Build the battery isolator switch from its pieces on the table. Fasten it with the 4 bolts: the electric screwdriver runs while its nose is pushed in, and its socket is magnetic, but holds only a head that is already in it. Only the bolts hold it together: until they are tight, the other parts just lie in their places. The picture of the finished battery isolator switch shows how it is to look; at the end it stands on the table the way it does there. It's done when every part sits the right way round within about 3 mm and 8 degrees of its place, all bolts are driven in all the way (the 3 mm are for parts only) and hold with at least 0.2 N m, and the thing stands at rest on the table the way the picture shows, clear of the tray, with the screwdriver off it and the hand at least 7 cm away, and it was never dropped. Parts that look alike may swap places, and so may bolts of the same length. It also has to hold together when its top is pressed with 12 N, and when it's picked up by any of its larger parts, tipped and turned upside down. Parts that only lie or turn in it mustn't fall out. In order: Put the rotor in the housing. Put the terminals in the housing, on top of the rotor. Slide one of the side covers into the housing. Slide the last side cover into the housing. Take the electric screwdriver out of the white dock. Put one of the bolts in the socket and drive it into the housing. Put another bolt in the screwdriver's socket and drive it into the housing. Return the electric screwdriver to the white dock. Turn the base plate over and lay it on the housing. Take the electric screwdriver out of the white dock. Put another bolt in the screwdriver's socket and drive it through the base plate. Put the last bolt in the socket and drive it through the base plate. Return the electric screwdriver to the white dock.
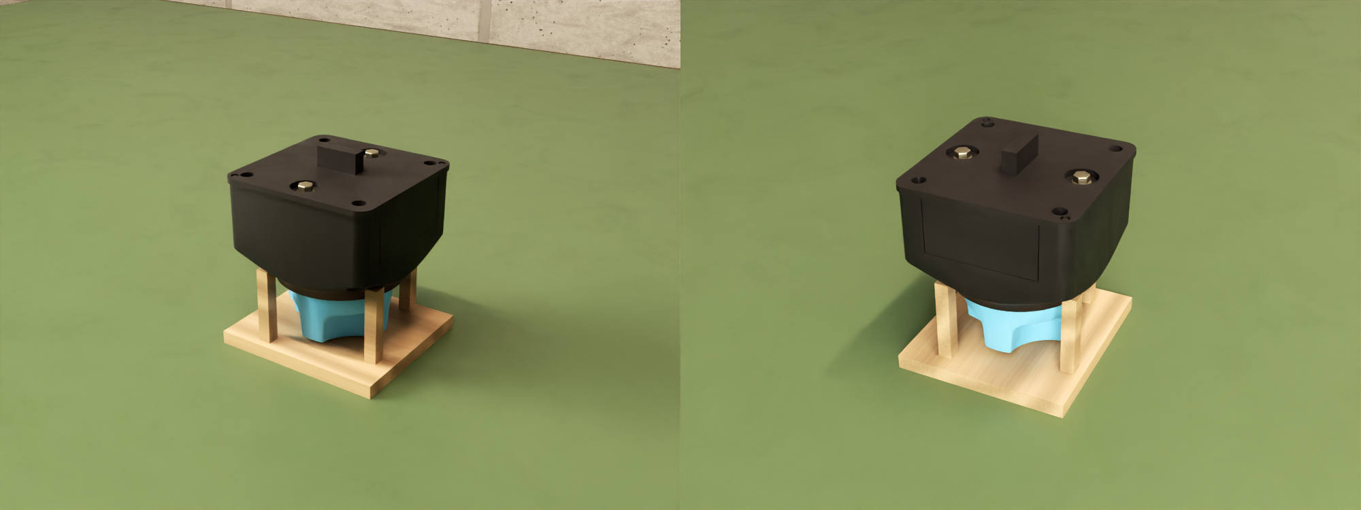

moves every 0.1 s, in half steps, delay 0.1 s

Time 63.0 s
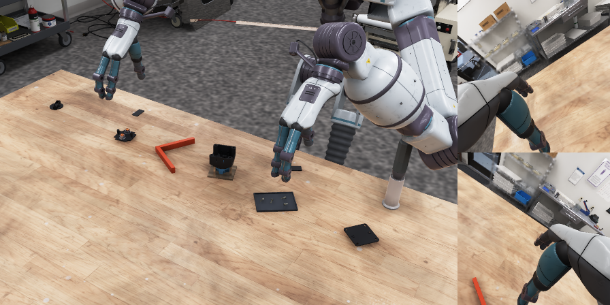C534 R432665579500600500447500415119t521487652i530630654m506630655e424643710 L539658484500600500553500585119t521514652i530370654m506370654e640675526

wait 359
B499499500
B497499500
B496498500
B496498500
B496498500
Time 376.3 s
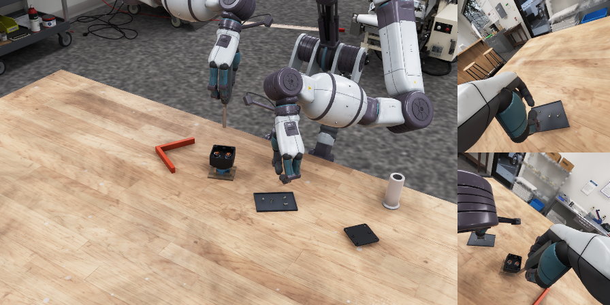C534 R498674588500600498454498411025t522533653i535579655m510577655e426628689 L540715541494600498464500593002t524458633i527426635m509445593e640695599

R395494532502528500500 L470538523500474498500
R401492528502528502500e481484562 L486528510500488498500
R409496526502526502500 L496518504500496498500
R416496522500524500500 L500508500
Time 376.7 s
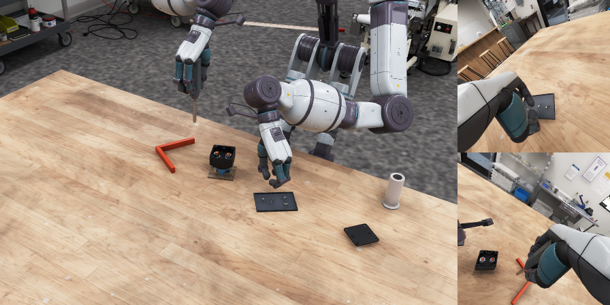C534 R476673594500600499437499422025t522533653i535579655m510577655e421626704 L534722545495600497449500586002t524458633i527426635m509445593e628700605

R426500520500520500500e489490542
R446498513500514500500
R468496509502508502500
R488494502500504502500
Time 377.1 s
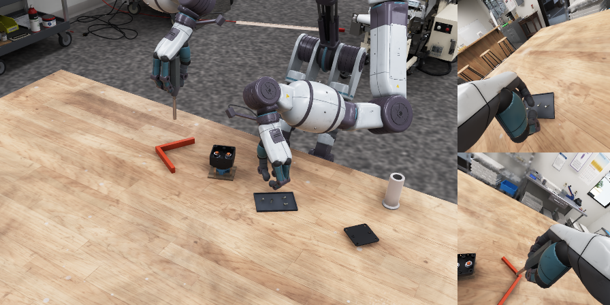C534 R463674597501600499428500431025t522533653i535579655m509577655e419624713 L534723545496600497449500586002t524458633i527426635m509445593e628701605

R498496500
hold
hold
hold
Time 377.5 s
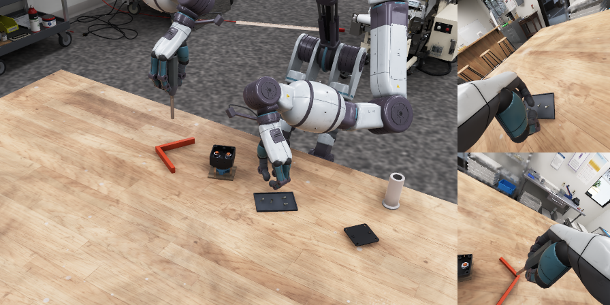C534 R462673597500600499427499432025t522533653i535579655m509577655e419624714 L534723545495600497449500586002t524458633i527426635m509445593e628700605

hold
Rm499486494
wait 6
Ri496482494
hold
hold
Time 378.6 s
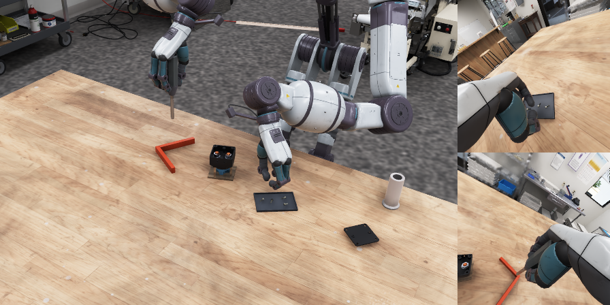C534 R462673597500600499427499432025t522533653i534579655m509577655e419624714 L534723545496600497449500586002t524458633i527426635m509445593e628700605

hold
Rt503533489
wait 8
Ri497483494
hold
hold
hold
L500500498
L496506492500502500500
L490512486500504500500
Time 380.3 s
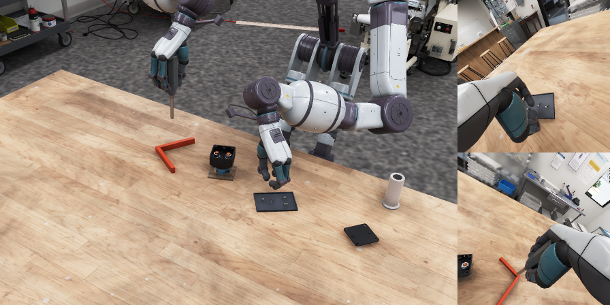C534 R462673597500600499427499432025t522533653i533579655m509577655e419624714 L534723544496600497449500586002t524458633i527426635m509445593e628700605

L482522478500506500500
L477528474500508500500e492492492
L481530476500508500500
L488524480500506500500
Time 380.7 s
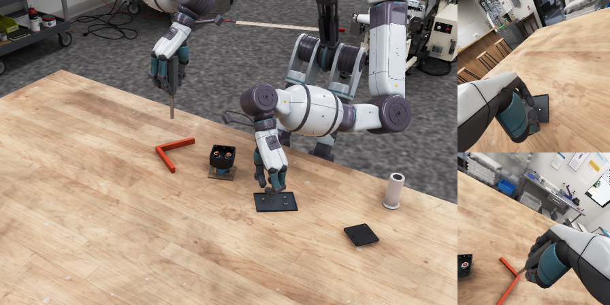C534 R462673597500600499427499432025t522533653i533579655m509577655e419624714 L532726541496600497452500588002t524458633i527426635m509445593e626700604

Rt502533489 L494520490500504502500
L496514496
L500512500
L500512500
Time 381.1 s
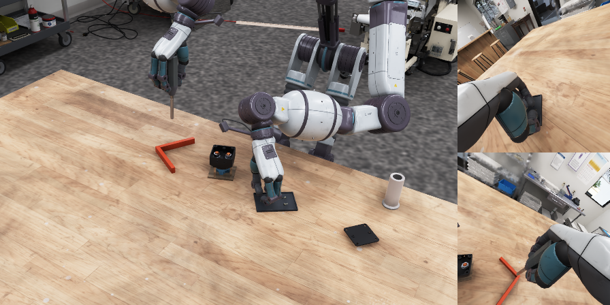C534 R462673597500600499427499432025t522533653i533579655m509577655e419624714 L529732538496600498455500589002t524458633i527426635m509445593e625699604

Ri498483494 L500510500
L500508500
hold
Rt503533489
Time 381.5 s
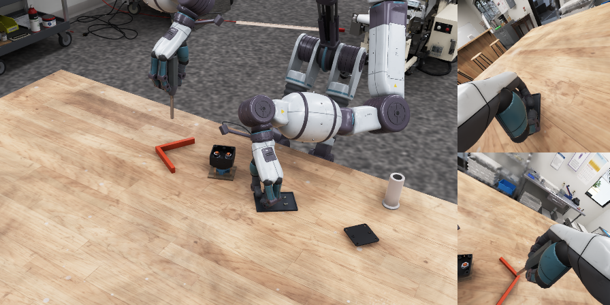C534 R462673597500600499427499432025t522533653i534579655m509577655e419624714 L529734538495600498455500589002t524458633i527426635m509445593e625700604

L500500500
Li499500501
hold
Lt500499500
L500502500t500498500
L502504500t500496499i500502499m500500498
L502506500t501495498i501504498m500501496
hold
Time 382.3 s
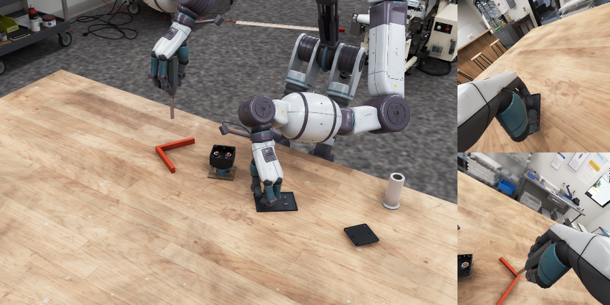C534 R462673598500600499427499432025t522533653i534579655m509577655e419624714 L529734538495600498455500589000t524456633i527427635m509445593e625700604

L500504500m500500496
Lt500499500m500500496
Lt500499500i500501500m500500496
Lt500499500m500500496
